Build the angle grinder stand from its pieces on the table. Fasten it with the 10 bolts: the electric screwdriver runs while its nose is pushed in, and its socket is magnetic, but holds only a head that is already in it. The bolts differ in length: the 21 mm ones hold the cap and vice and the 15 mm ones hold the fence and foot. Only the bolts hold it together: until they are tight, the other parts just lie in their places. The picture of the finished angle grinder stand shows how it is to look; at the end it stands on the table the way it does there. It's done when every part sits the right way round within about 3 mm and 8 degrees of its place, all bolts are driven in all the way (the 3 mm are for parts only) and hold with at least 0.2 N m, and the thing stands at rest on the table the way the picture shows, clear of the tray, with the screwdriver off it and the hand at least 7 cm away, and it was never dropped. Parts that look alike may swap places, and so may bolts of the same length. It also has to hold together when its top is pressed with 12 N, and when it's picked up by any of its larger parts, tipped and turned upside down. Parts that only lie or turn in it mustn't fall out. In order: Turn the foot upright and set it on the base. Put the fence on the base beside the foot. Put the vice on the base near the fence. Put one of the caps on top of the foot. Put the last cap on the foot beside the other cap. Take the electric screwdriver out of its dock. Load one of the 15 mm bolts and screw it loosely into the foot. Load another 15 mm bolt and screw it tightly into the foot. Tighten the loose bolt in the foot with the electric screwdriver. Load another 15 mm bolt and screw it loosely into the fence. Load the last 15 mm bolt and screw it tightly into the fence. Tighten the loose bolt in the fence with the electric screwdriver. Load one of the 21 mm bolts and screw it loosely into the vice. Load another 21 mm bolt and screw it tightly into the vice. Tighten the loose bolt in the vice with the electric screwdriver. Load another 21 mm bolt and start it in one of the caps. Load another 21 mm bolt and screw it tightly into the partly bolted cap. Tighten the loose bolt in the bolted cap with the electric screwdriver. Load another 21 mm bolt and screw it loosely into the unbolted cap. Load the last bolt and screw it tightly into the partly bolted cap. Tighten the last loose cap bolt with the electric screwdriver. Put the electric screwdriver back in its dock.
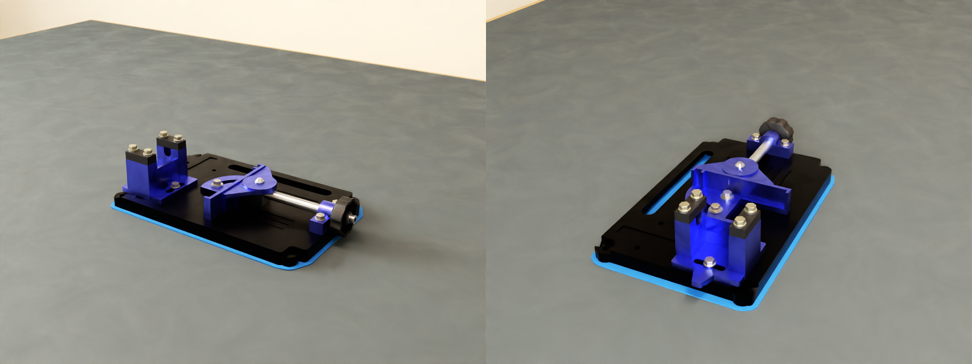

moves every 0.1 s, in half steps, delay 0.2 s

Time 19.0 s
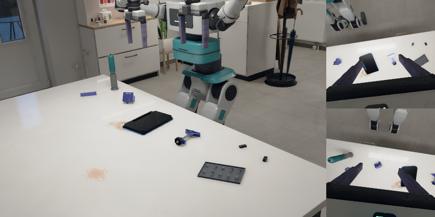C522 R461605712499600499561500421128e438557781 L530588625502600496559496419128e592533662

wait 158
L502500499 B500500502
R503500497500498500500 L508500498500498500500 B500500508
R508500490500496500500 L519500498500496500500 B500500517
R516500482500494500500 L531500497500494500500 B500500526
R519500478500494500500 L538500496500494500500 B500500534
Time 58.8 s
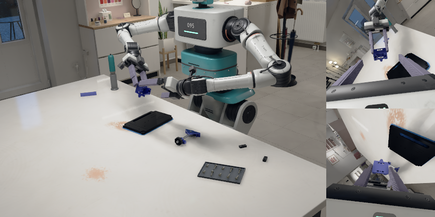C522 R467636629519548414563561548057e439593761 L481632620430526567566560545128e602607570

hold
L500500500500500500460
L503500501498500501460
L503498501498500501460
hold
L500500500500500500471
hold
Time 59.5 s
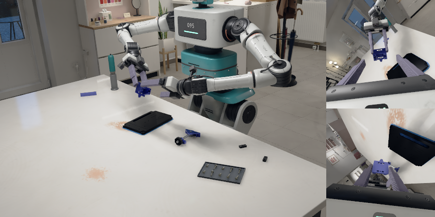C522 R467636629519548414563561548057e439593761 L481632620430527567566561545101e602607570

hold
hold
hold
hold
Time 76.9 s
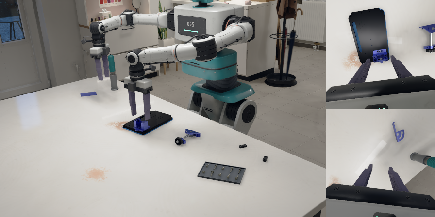C522 R409648712502600500530500595047e445578777 L469658610502600496574496433072e534582581

R435542554501466502493 L572466447
R434542553501466502500 L579476442
R437540549501466502494 L579478442
R446536545501470502500 L581478443
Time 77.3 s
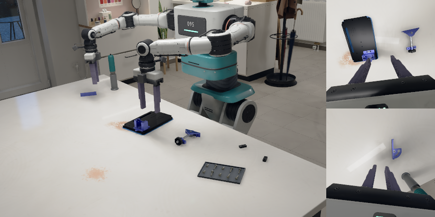C522 R394658724502600500505500600030e446580778 L482648600502600496574496433072e547576572

R455530536499476503500 L583478442
R466522527499482503500e495500489 L581478441501500497500
R476514520501488502500 L579476442
R485508511501494502500 L580478443
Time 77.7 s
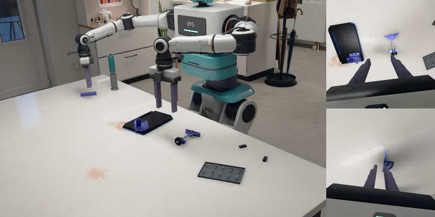C522 R383665733501600500485501599024e444583776 L500643587502600496574496433072e567574565

R495504503500498500503 L578480444
L568480451
L557484461
L543488469
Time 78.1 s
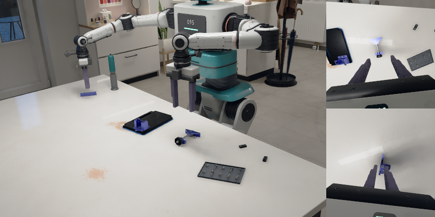C522 R380667735501600500480501598024e443582774 L517638574502600496574496433072e587572563

R500500500501500502503 L529490478
R500500500500500500495 L516494488
R500500500500500500500
R500500500
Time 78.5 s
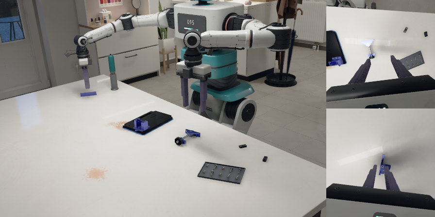C522 R381667735501600500480500598025e444582774 L525636568502600496574496433072e597572564

hold
hold
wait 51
R500506500500502500500
R498518501500506500500
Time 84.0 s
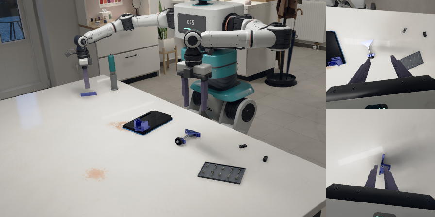C522 R381667735501600500480500598022e444582774 L526636568503600496574495433072e598572564

R496530502500508500500
R496540502500508500500
R499540503
R500534500
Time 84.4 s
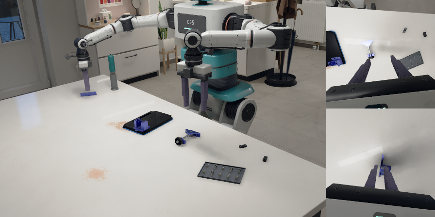C522 R380671735501600500485500599022e443584773 L526636568503600496574495433072e598572564

R500522500
R500510500
hold
R500500500
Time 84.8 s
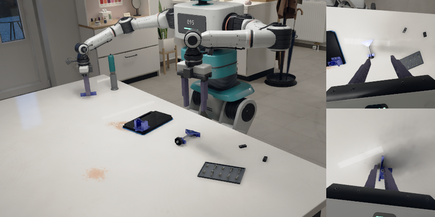C522 R380678736501600500486500599022e443586771 L526636568503600496574495433072e598572564

hold
hold
hold
hold
R500500500500500500478
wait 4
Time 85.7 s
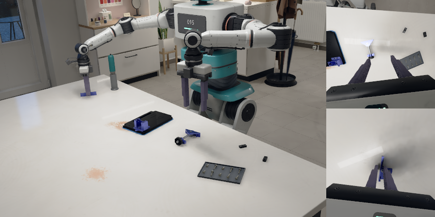C522 R380678736501600500486500599007e443586771 L526636568503600496574495433072e598572564

hold
R500496500
R500482500
R502466499
R507450492500496500500
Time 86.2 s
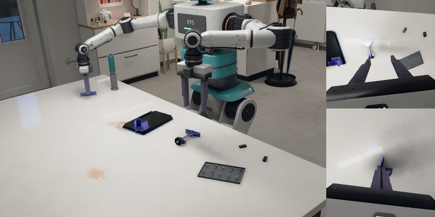C522 R380677736501600500486500599002e443586772 L526636568503600496574495433072e598572564

R517446479499488498500
R535460457499474498500
R555480437500462500500
R563490427500456500500
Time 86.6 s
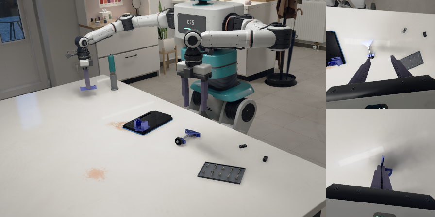C522 R383667732501600500480501598002e444583774 L526636568503600496574495433072e598572564

R567492425499454498500
R569494424499454498500
R569494424499454498500
R567492425501454497500e486496474
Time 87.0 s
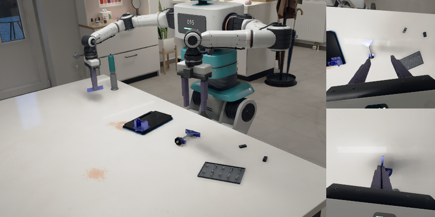C522 R397665716500600500448500585002e444582775 L526636568503600496574495433072e598572564

R567492425501454497500
R567490425499454498500
R569490424499454498500
R567490425499454498500
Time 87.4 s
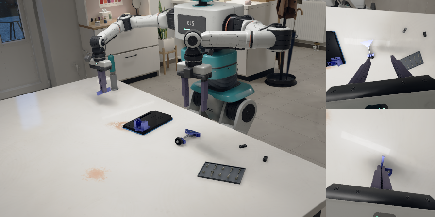C522 R411663699501600501422500562002e441582769 L526636568503600496574495433072e598573564

R567492425500454500500
R567492425500456500500
R567492425499456498500
R567492425499454498500e489498433
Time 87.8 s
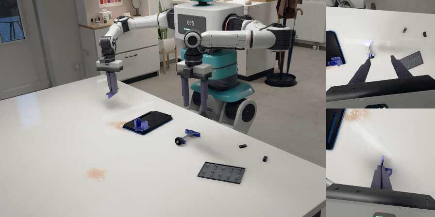C522 R426661683500600501405500531002e437583759 L526636568503600496574495433072e598573564

R565492426499454498500
R565492426497454499500
R568492427497454499500
R567490425500454500500
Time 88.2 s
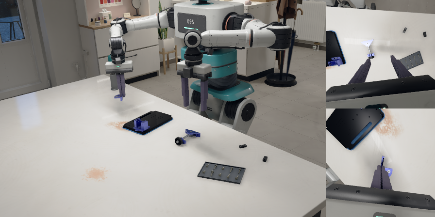C522 R441659666501600501400501497002e435583743 L526636568503600496574495433072e598572564

R566490423500454500500
R566492423500454500500
R566492423497456499500
R567492425497456499500
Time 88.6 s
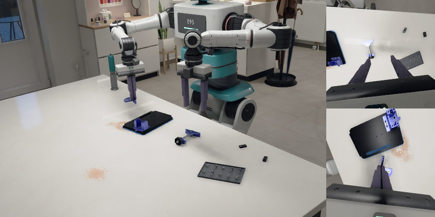C522 R456657649501600502408501462002e435584725 L526636568503600496574495433072e598572564

R565494426498456501500
R558508434500460500500
R546524446499468498500
R526542470497480499500
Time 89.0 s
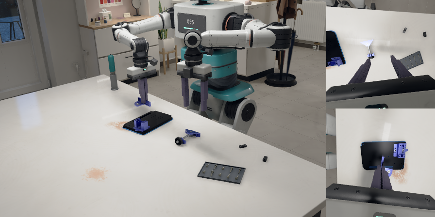C522 R471656633500600502425501433002e441584705 L526636568503600496574495433072e598572564

R510552489 L500500500
R502546499
R500534500
R500516500
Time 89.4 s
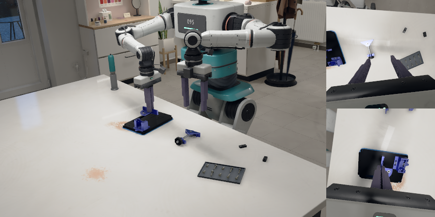C522 R476666627500600501434501425002e446588697 L526636568503600496574495433072e598572564

hold
hold
R498500501
hold
R500500500
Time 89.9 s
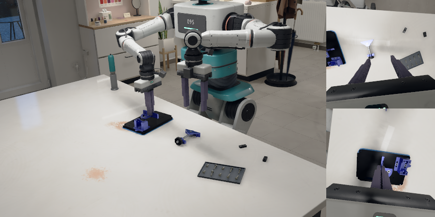C522 R476669627500600501434501425002e447590697 L526636568503600496574495433072e598572564

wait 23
R500504500
R499508503
R499508503
R501506502501500502500
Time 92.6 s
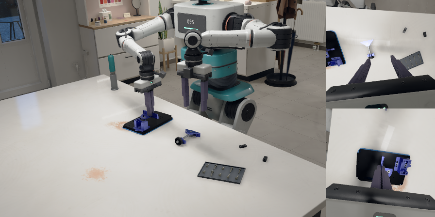C522 R475669628500600501434501425002e447590697 L526636568503600496574495433072e598572564

R500506500
R500508500
R498508501
R498508501
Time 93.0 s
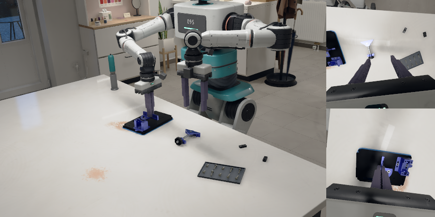C522 R475671628500600501434501425002e447591697 L526636568503600496574495433072e598572564

R500508500
R500508500
R500506500
R500506500
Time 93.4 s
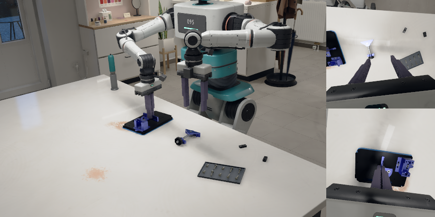C522 R475673628500600501434501425002e447592697 L526636568503600496574495433072e598572564

R500508500
R500510500
R500508500
R500500500
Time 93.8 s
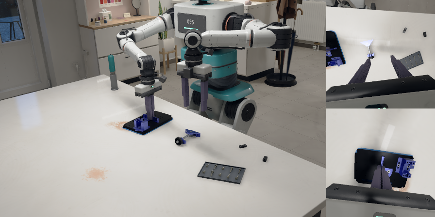C522 R475674628500600501434501425002e447593697 L526636568503600496574495433072e598572564

hold
hold
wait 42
R499500503500500500514 L499504503500500500495
R499500503500500500513 L493516510
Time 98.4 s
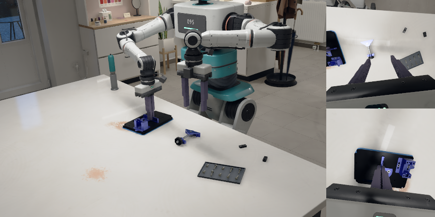C522 R475675628500600501434501425002e448593697 L526636568503600496574495433072e598572564

R500494500 L487530519498498501484
R501480497 L481544526497496503500
R502462499 L478554532497496503487
R498444501 L476564538497496503500
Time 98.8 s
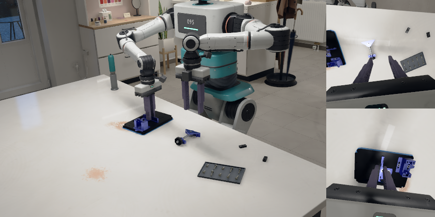C522 R475674628500600501434501425016e447593697 L524640571502600495575495434056e596573564

R494436507 L474566539497496503491
R484436523 L477558535
R473444541 L482546528499498503496
R457460560 L485534520499498503500
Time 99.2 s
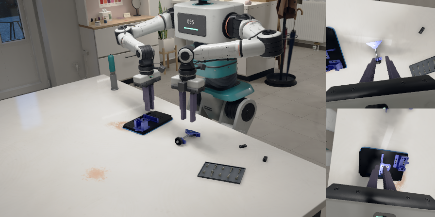C522 R475661629500600501434500425015e446587698 L518654579501600493577495436034e590577563

R449474570 L491522513499498503500
R445478576 L496510506
R444480579
R444480579
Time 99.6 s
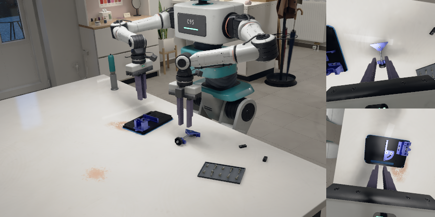C522 R465653643499600500434500425015e439582711 L516661583499600493578496438030e586580563

R444480579
R444482579
R445482576
R443480577
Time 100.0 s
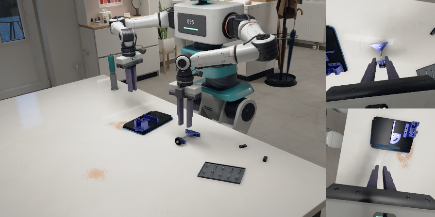C522 R452648660499600500434500425015e434580731 L516661583499600493578496438030e586580563

R444478579
R446480578
R447480575
R448480573500500500500
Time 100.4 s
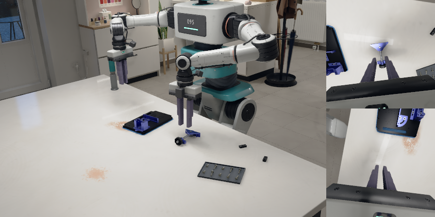C522 R440644677500600501434500425015e435578751 L516661583499600493578496438030e586580563

R452482568
R459486559
R466490546
R474492534
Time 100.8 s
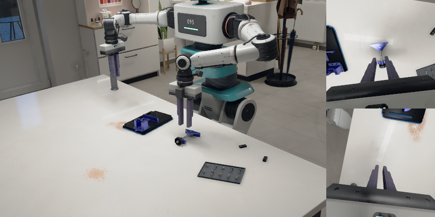C522 R429640693500600500434500425015e440576767 L516661583499600493578496438030e586580563

R483494521
R493498510
hold
hold
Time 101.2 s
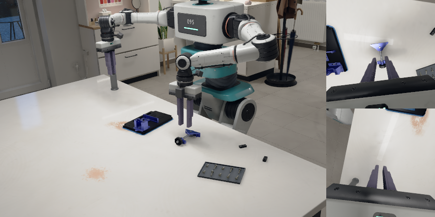C522 R424638699500600500434500425015e442576772 L516661583499600493578496438030e586580563

R500500500
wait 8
L500508500
L502522499499500498500
L502534499
L502540499
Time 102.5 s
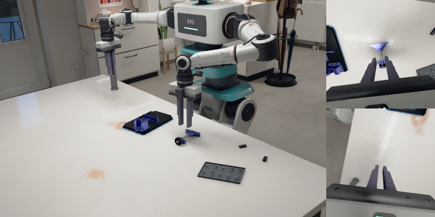C522 R424638699499600501434500425015e442576773 L516661583499600493578496438030e586581563

L500542500e494508501
L500542500
L499534498
L502528499
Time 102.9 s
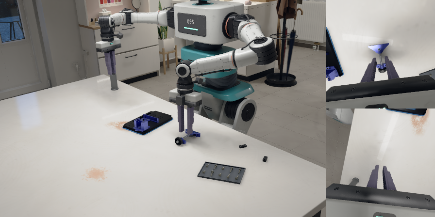C522 R424638699499600501434500425015e442575773 L516670583500600493578495438030e584583563

L500516500
hold
hold
hold
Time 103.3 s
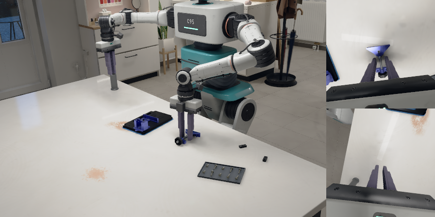C522 R424638699499600501434500425015e442575773 L516676583500600492578495438030e583585564

L500500500
hold
hold
hold
L500500500500500500470
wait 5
L500498500
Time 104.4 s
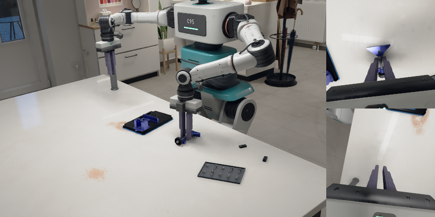C522 R424638699499600501434500425015e442575773 L516676583500600492578495438010e583585564

L500486500
L500470500500498500500
L497452503500492500500
L494442511500484500500
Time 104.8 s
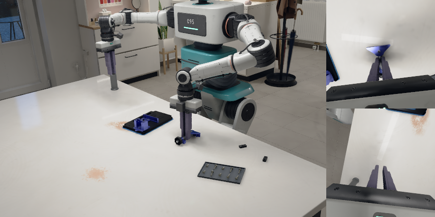C522 R424638699499600501434500425015e442575773 L516675583500600492578495438009e583585564

L490456522501470502500
L484478532503454501500
L479490536503446501500
L478492539503444501500
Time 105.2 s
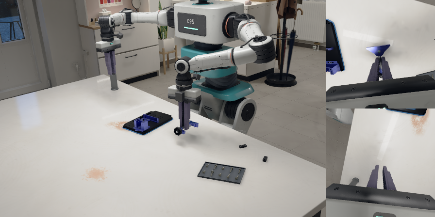C522 R424638699499600501434500425015e442575773 L515665586500600492586496449009e583582563

L481494540503444503500e468500502
R500500500e500494500 L480494538503444503500
L482492537503444503500e469504505
L482492537503444501500
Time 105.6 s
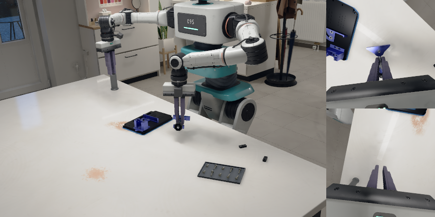C522 R424638699499600501434500425015e442576773 L510663595502600495599498488009e576583564

L483494539503444501500
L480490538503444501500
L482492537503444501500
L482492537503444501500
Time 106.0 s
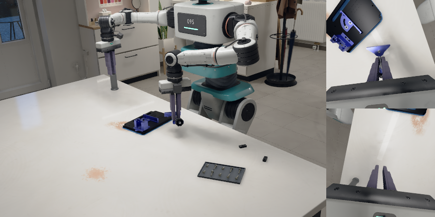C522 R424638699499600501434500425015e442575773 L504661604502600498595499530009e569584565

L482492537501444502500
L480490538501444502500
L481492540503444501500
L480494538503444501500
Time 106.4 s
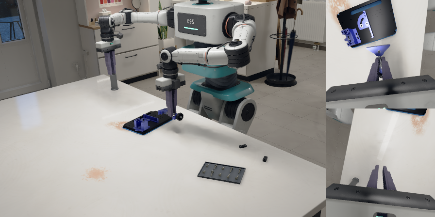C522 R424638699499600501434500425015e442575773 L499660612502600500574499567009e561586567

L480494538503444501500
L480492538503444501500
L482492537501444502500e464500517
L480492538501444502500
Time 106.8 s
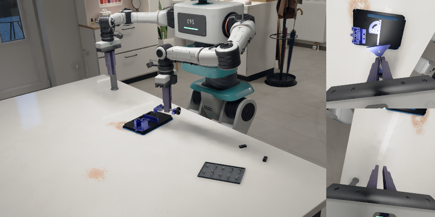C522 R424638699499600501434500425015e442575773 L494658620501600502539498592009e553588570

L480490538503444501500
L482490537502444499500
L482492537502444499500
L480494538502444499500
